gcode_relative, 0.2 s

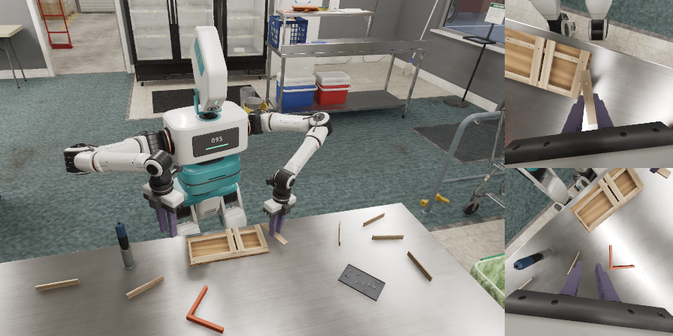R 431 -299 262, 0 0 -100, 89 46 0, 32. L 438 117 77, -1 -8 -100, -17 98 -8, 23. Base. Camera 1246 -464 1035, -72 42 -55, 48 87 3

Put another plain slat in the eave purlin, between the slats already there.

T2 G91 G1 X-24.9 Y-36.3 Z1.5 A-2.0 B-0.6 C-9.3 S0.5
